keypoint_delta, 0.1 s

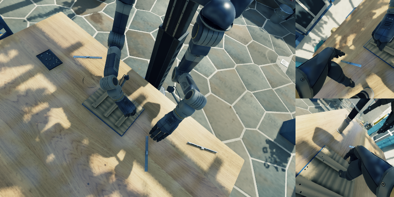R 27 844 308, 1 100 -6, 82 -4 -56, 27, tips 15 18 124, 15 76 125, 6 44 74, -10 40 66, -21 39 59. L 182 714 189, 0 100 0, 76 0 65, 96, tips 15 12 123, 21 -101 126, 4 -106 125, -12 -107 122, -28 -104 102. Base. Camera 907, 15 89 42, 99 -17 0

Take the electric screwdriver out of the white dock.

R499494500505501498497501503t501500500i500499500m500500499r500500500l500500500 L500500500t500500500i500496499m500500500r500500500l500499500 B500500500
